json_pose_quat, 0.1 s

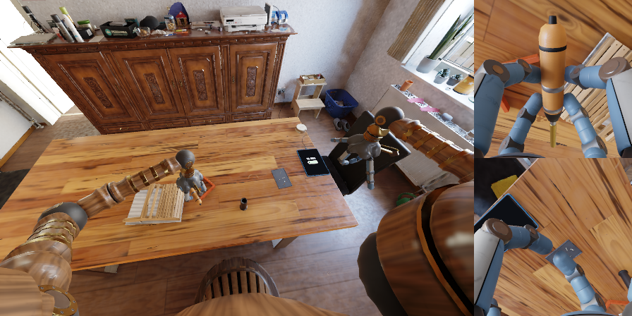R 517 -632 317, 1 -1 -100, -9 100 -1, 9, tips 0 -15 163, 146 0 158, 0 14 163, -146 0 158. L 560 171 141, -5 9 -99, -96 28 8, 40, tips 0 30 177, 30 -1 177, 2 -29 177, -29 1 177. Base. Camera 111 -13 991, 61 -9 -79, -14 -99 0
{"right": {"position": [0.517, -0.632, 0.317], "rotation": [0.003, -0.044, 0.999, -0.004], "gripper": 0.009, "thumb": [0.000, -0.015, 0.163], "index": [0.146, 0.000, 0.158], "middle": [0.000, 0.014, 0.163], "ring": [-0.146, 0.000, 0.158]}, "left": {"position": [0.560, 0.171, 0.141], "rotation": [0.006, -0.596, 0.801, 0.051], "gripper": 0.040, "thumb": [0.000, 0.030, 0.177], "index": [0.030, -0.001, 0.177], "middle": [0.002, -0.029, 0.177], "ring": [-0.029, 0.001, 0.177]}, "base": [0.000, 0.000, 0.000]}

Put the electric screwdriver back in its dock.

{"left": {"position": [0.561, 0.171, 0.148], "gripper": 0.025, "thumb": [0.002, 0.017, 0.171], "index": [0.010, 0.012, 0.167], "middle": [-0.012, -0.011, 0.167], "ring": [-0.013, -0.012, 0.169]}}
